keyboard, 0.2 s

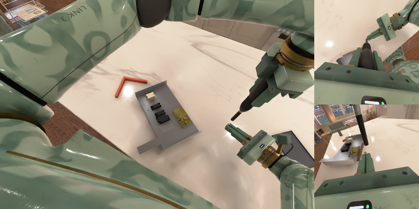R 263 490 207, -56 23 79, 82 0 58, 2. L 263 312 222, -1 100 1, -19 1 -98, 34. Base. Head 28 58. Camera 599, 0 85 53, 100 0 0

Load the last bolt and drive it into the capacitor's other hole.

R> x2 L> f7 x10
